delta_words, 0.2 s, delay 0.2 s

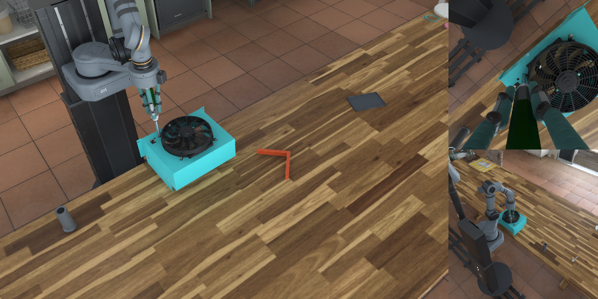R -289 947 1100, 0 100 0, 78 0 63, 28. Base. Camera 1205, -3 72 69, 100 4 0

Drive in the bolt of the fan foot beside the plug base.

R down 2 tipaway 0 close 27
